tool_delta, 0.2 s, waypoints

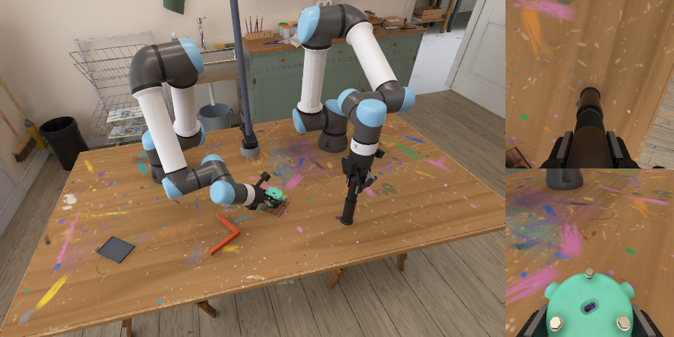R 30 799 801, 60 61 51, 65 0 -76, 71. L 307 666 711, 0 100 1, 48 1 -88, 34. Camera 853, -4 63 78, 100 6 0

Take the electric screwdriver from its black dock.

R500500500500500500489 L500500500500500500467
